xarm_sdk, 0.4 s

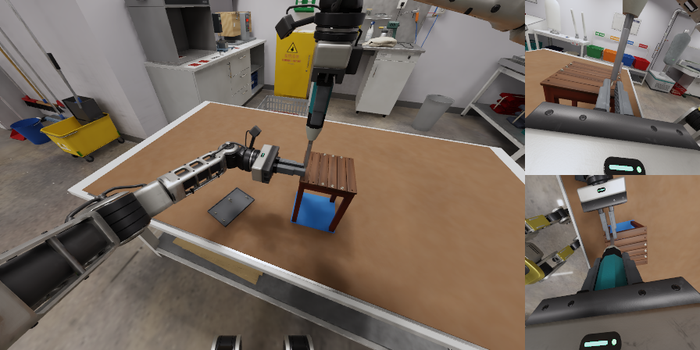R 465 -112 371, 0 0 -100, 96 -27 0, 34. L 466 -103 216, -30 -95 1, -95 30 0, 10. Base. Head 0 44. Camera 122 0 529, 72 0 -70, 0 -100 0
right.set_servo_cartesian([465.1, -112.4, 371.0, 180.0, 0.1, 74.1])
right.set_gripper_position(264)
left.set_servo_cartesian([466.3, -103.2, 216.0, 27.4, -89.5, 45.3])
left.set_gripper_position(73)
base.move(0.0, 0.0, 0.0)
head.move(-0.1, 44.1)

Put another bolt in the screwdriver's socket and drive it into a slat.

right.set_servo_cartesian([463.2, -112.0, 383.9, 179.9, 0.1, 74.1])
right.set_gripper_position(9)
left.set_servo_cartesian([466.1, -103.1, 215.9, 27.8, -89.5, 44.8])
left.set_gripper_position(75)
